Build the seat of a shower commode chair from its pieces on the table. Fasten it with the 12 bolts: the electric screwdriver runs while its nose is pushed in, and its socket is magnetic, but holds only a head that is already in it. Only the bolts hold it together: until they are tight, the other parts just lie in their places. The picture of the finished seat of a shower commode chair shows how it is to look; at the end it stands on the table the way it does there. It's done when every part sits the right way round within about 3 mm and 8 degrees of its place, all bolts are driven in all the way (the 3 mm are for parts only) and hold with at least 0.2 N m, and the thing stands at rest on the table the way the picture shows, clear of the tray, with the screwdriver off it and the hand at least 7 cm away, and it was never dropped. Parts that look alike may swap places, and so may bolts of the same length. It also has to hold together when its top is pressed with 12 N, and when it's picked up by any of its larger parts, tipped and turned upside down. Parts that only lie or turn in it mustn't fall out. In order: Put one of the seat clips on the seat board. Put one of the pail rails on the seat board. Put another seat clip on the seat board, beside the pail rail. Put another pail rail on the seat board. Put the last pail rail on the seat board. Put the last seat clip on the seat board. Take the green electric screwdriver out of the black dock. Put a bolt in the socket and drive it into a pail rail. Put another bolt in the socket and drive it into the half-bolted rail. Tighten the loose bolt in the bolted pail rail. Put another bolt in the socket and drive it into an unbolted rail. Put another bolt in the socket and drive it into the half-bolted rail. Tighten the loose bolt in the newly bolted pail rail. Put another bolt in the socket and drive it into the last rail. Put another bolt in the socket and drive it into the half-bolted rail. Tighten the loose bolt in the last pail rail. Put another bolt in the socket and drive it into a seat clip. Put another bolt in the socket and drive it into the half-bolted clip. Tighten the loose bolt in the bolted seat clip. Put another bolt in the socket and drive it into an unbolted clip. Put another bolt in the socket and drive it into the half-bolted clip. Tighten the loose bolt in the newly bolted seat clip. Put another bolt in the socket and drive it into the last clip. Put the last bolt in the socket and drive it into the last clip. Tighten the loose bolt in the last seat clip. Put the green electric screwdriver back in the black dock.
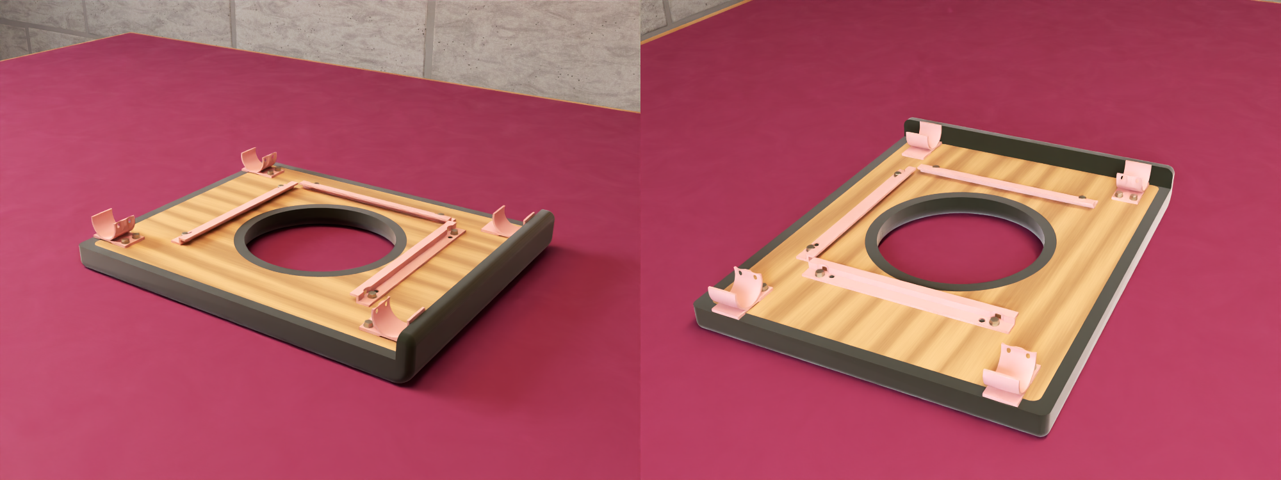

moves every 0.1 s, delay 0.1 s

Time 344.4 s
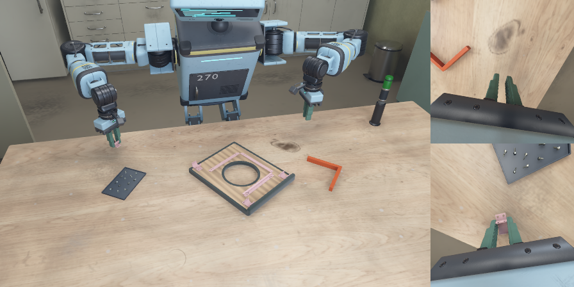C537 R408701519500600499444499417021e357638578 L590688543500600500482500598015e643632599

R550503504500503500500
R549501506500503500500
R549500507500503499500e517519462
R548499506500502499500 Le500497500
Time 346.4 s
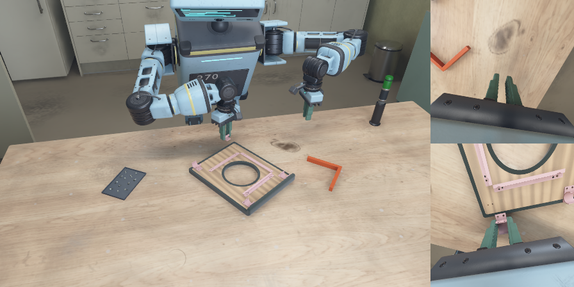C537 R513701529500600501428501431021e439656515 L590688543500600500482500598015e643632599

R508513500499501499500
R502512500
R500507500
L500500500
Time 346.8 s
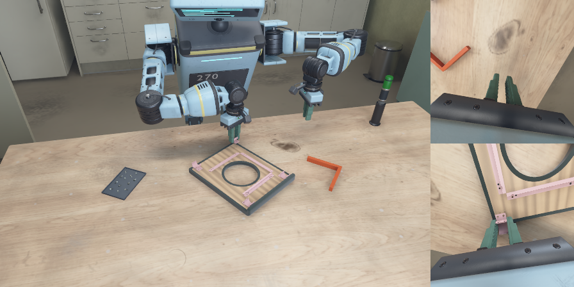C537 R517706529501600500427501431021e441657516 L590688543500600500482500598015e643632599

hold
hold
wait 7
R499503500
R498507499
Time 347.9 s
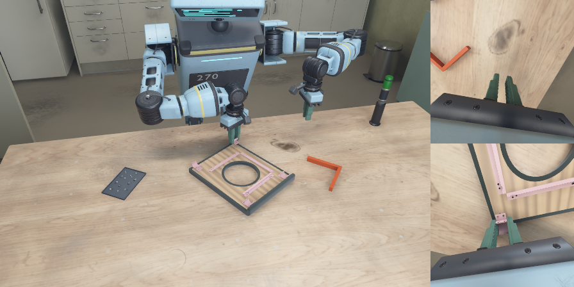C537 R516706529501600500427500431021e440658516 L590688543500600500482500598015e643632599

R497510499
R498510500
R499508501
R499506501
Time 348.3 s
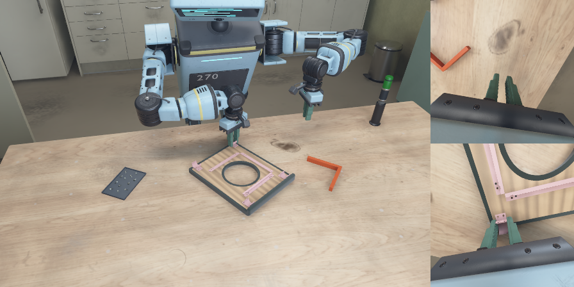C537 R515710529501600500427501431021e439660516 L589688543500600500482500598015e643632599

R499504501e500498499
R499504501
R499503501
R500503501
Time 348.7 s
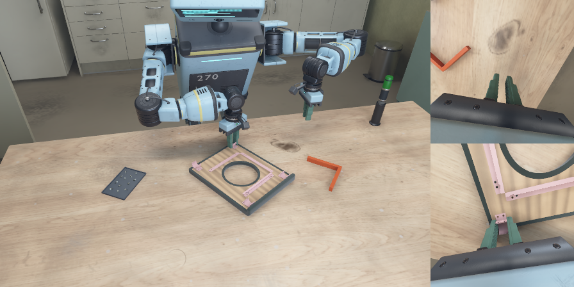C537 R515712530501600500427501431021e439660516 L590688543500600500482500598015e643632599

R500503500500500501500
hold
hold
hold
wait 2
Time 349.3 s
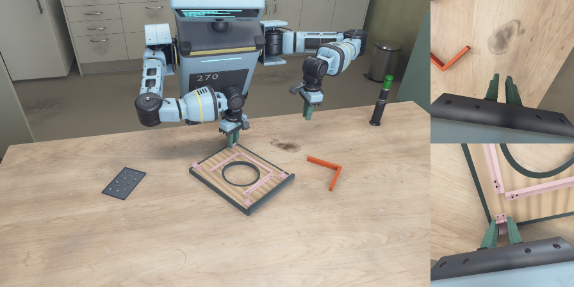C537 R515712530500600499427500431021e439660516 L589688543500600500482500598015e643632599

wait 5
R500503500500500500514
R500503500500500500512
hold
R500500500
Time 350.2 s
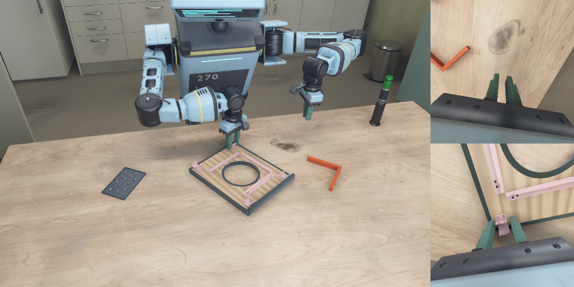C537 R515713530500600499427500431033e439660516 L590688543500600500482500598015e643632599

hold
hold
hold
hold
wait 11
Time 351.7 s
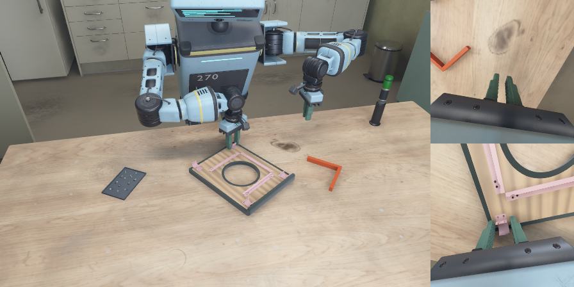C537 R515713530500600499427500431033e439660516 L590688543500600500482500598015e643632599

hold
hold
hold
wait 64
R500499500 L501500500500501500540
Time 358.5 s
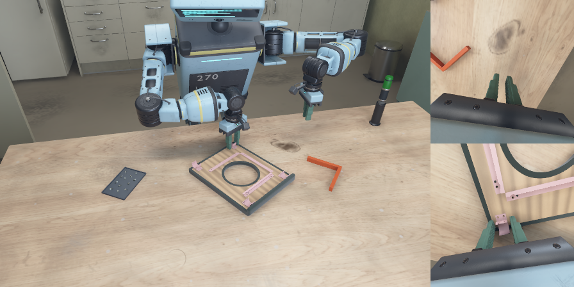C537 R515713530500600499427500431033e439660516 L590688543500600500482500598015e643632599

R500495500 L505500500500505499540
R500488500501500500500 L510500500500511497539
R501478501502501499500 L519499501501520494500e502497507
R500473502505502497476 L527498502501527492500
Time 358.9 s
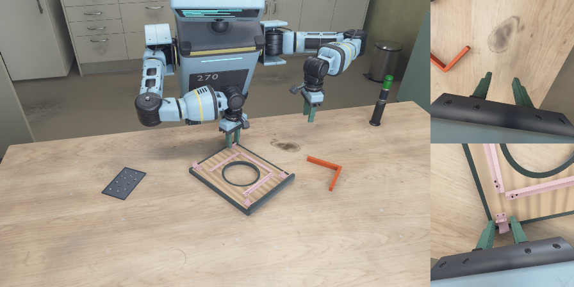C537 R515709530501600500427501431033e439657516 L593688543503600500494500600059e643632600

R498478504512506492500 L530498501502532491500
R496487505520509488500 L530500502504534490500
R496490505524512486500 L530500501504534489500
R497491503526514484500 L532501501505534489500
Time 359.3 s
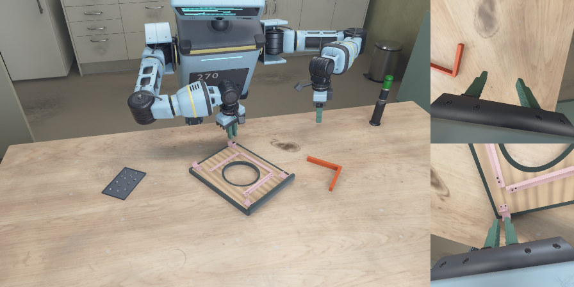C537 R514700532518595525422529445008e428661518 L607687543518598499546493589062e644633605

R498490501526516484500 L533501502507534489500
R499488497526517484500 L531500502509534489500
R499484493525519484500 L530499504510533489500
R498482490524521485500 L530499507510533489500
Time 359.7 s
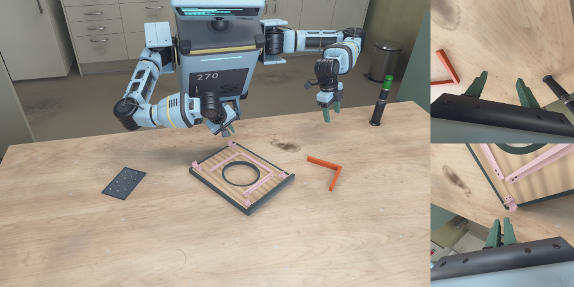C537 R513696531544576548423559477008e414671524 L619687544531595498577476559062e645634610

R497480486524522485500 L529498509511532489500
R496480483523522485500 L528498511513532489500
R495481479523523486500 L527499512515532489500
R494482476523524487500 L526500513515531488500
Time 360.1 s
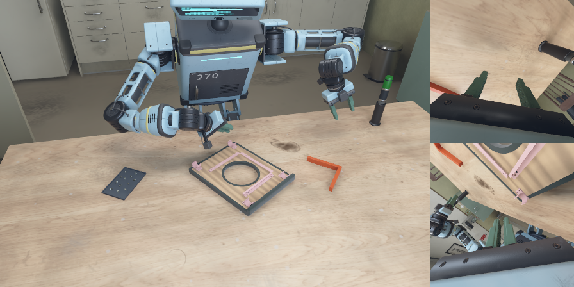C537 R511686523577541548441575531008e403678533 L633687549546589496589454505062e646636619

R492482472522525487500 L525500514516530488500
R489482469521526487500 L524499515518529488500
R487483466522527488500 L522498517519529488500
R485484463522527489500 L521498519519528489500e498510525
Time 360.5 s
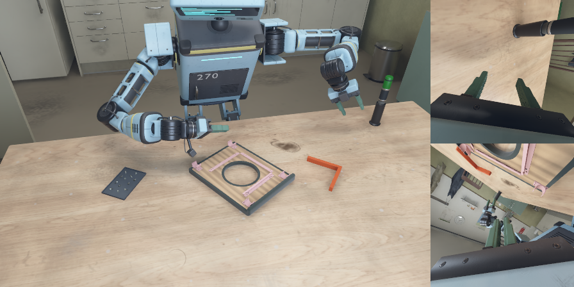C537 R507679512595516527470568567008e393683544 L642686555558582495574445462062e645638628

R480487462521527490500 L520498520520527489500
R475491461521528491500 L520497521522526488500e495510527
R471493459521528491500 L519497522523526487500
R469498460521528491500 L519499523523525488500e492508530
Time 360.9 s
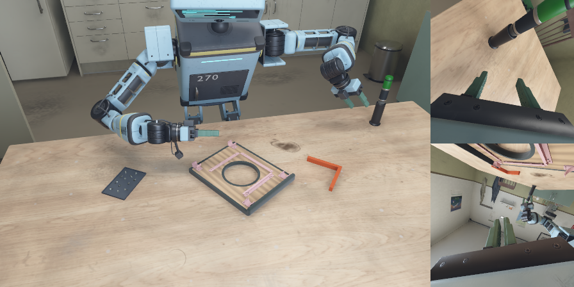C537 R498674495599499488511543589008e383684551 L651686564568573494542454421062e643642640

R467499461521528492500 L520499523524524488500
R466503463522528494500e479465505 L520498522524522488500
R463504464522528494500 L517497519523519489500e491501524
R460506466521528494500e482451495 L513498516519515491500
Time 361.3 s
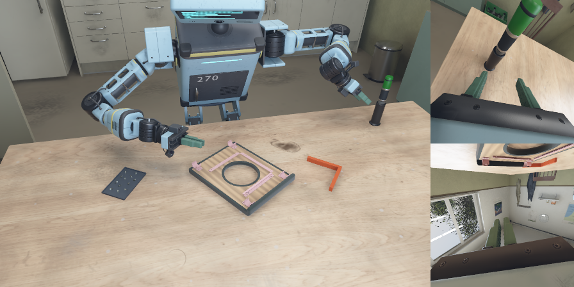C537 R482674477583500445555507583008e374670553 L660684574579561492501486401062e639643652

R455513468523528495500 L509500511513510494500
R452515471523528496500 L505499507508506496500
R451516475523528497500 L502499503504503498500
R452518480525527497500
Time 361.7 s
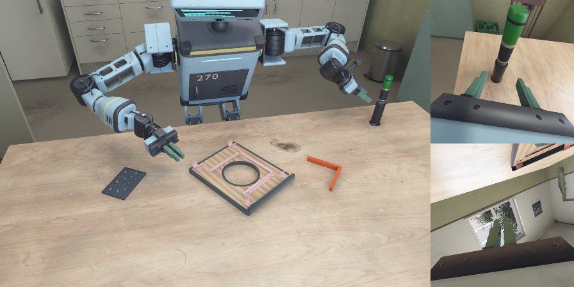C537 R464679466559516421581481556008e370656553 L663684578582557492490500400062e637644656

R453519485525526497500
R454520489526525497500e498485499 L500500500
R454519494526525497500
R455518499527524497500
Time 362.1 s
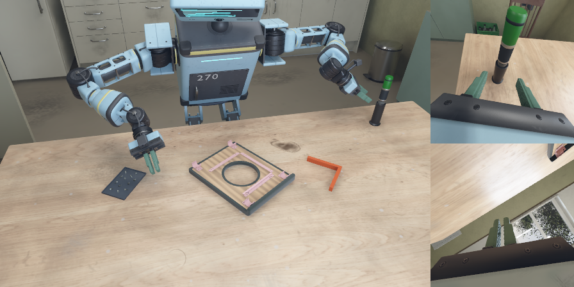C537 R444687459528545415593464512008e368649553 L663684578582557492490500401062e637643656

R457519505528523497500
R459518509528522497500
R461517512528521497500
R463516514529520496500e503492493
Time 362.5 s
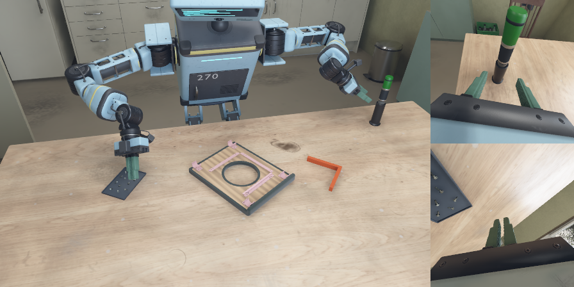C537 R425695462505576435587465466008e369647552 L663684578582557492490500401062e637643656

R466514517529518496500
R470511519528516496500
R474508520528515496500
R476507518526513496500
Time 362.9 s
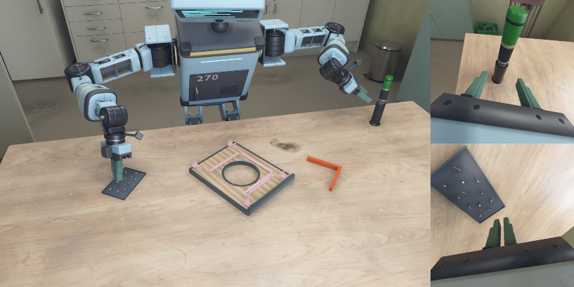C537 R410701470498597477570485430008e370645549 L663684578582557492490500401062e637644656

R483507514520509497500
R489508511514506498500
R495508506508504499500
R498508502
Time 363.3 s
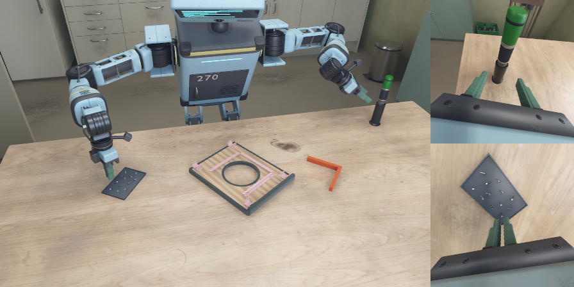C537 R405704475501600500562499422008e373645546 L663684578582557492490500401062e637644656

hold
hold
hold
hold
hold
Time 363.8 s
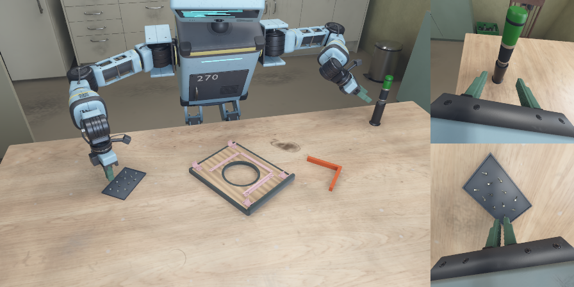C537 R405705475500600500562500421008e373646546 L663684578582557492490500401062e637644656

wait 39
L502500500
L505501500
L511501500
L518501499
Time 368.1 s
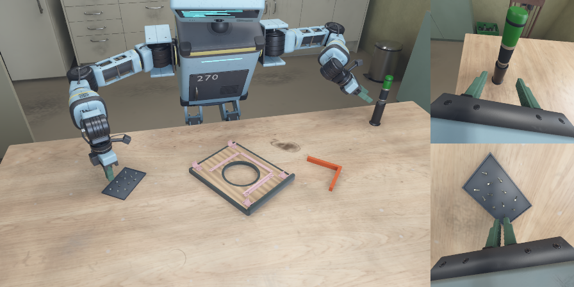C537 R405705475500600500562500421008e373646546 L665684578582557492490500401062e637644657

L522501499
L523501500
L523501500
L521501498
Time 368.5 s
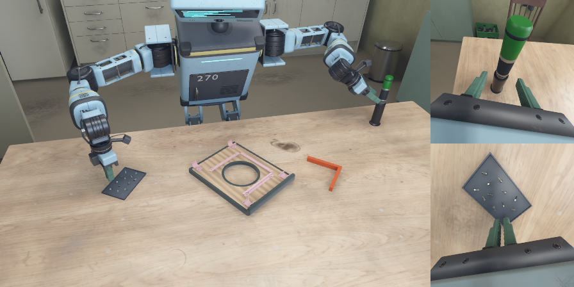C537 R405705475500600500562500421008e373646546 L675685577582557492490500401062e637643658

L518501497
L515501497
L512501499
L508500500
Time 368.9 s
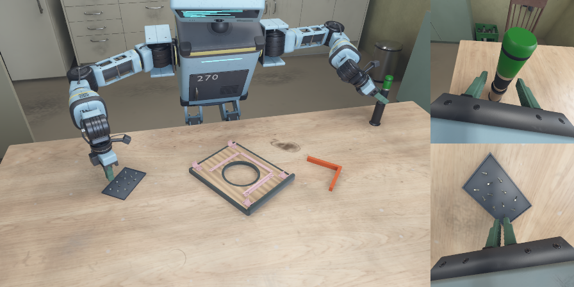C537 R405705475500600500562500421008e373646546 L682685576582557492490500401062e637643657

L504499500
hold
hold
L500500500500500500460
L500500500500500500460
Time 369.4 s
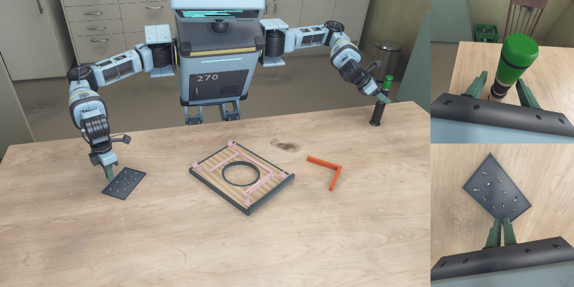C537 R405705475500600500562500421008e373646546 L683685576582557492490500401062e637643657

L500500500500500500460
L500500500500500500460
L500500500500500500466
hold
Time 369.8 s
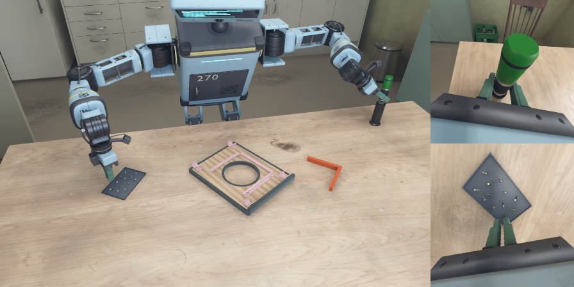C537 R405705475500600500562500421008e373646546 L683685576582557492490500401031e637643657

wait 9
L500496500
L500490499
L500479499e499503502
L499470500
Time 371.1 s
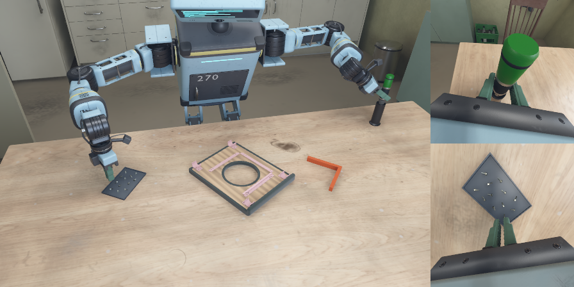C537 R405705475500600500562500421008e373646546 L683681576582557492490500401031e637643658

L498463501
R500500500 L498460500e501501499
L499460500
L500462500
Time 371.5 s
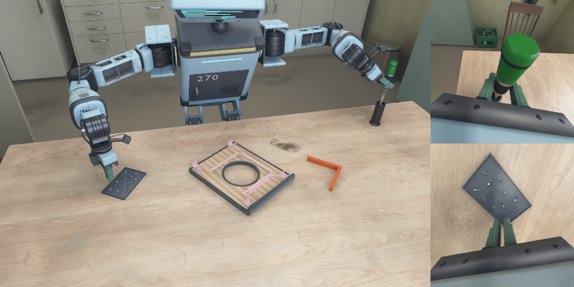C537 R405705475500600500562500421008e373646546 L682663576582557492490500401031e637643658

L500467500
L500473500e503501493
L500482500
L500489499
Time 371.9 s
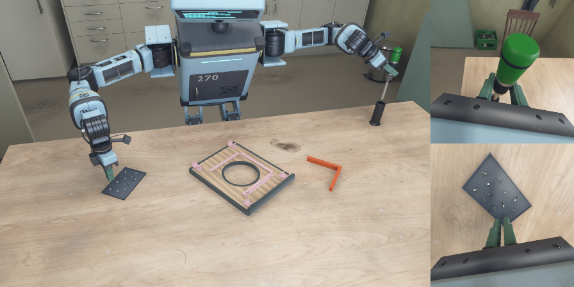C537 R405706475500600500562500421008e373646546 L682654576581557492490500401031e638643655

L500494500
L500497500
hold
hold
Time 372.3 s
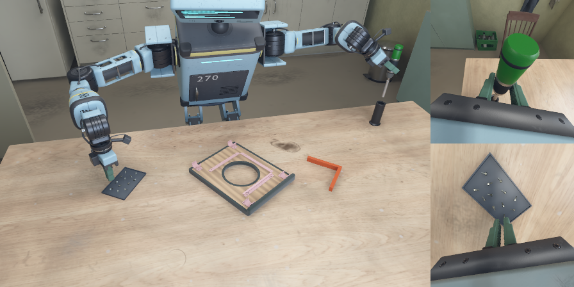C537 R405705475500600500562500421008e373646546 L682652576582557492490500401031e638643655

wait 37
R500495500
R500491500500498500500
R502492505500488500500
R504498511500476500500
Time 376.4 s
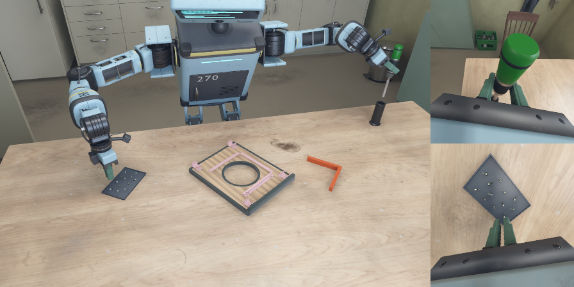C537 R405703475500600500564500424008e372646546 L682652576582557492490500401031e638643655

R507502515500468500500
R509504517500463500500
R509505517500462500500
R509506517500462500500
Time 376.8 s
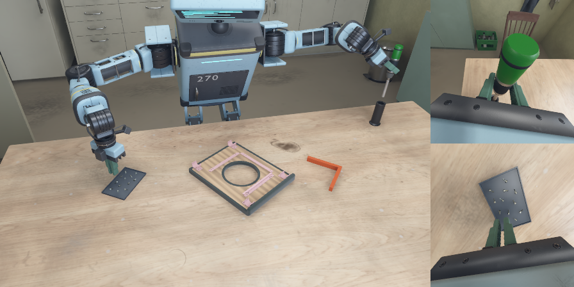C537 R408704483500600499595500470008e370646550 L682652576582557492490500401031e638643655

R509507518500461500500e494498508
R508507518500461500500
R508507517500463500500
R507509515500467500500
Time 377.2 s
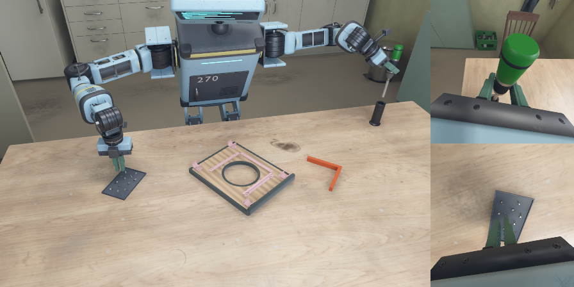C537 R412707490500600499598500520008e367646553 L682652576582557492490500401031e638644654

R505514510501478500500
R502516505501490500500
R501514502500496499500
R500509500
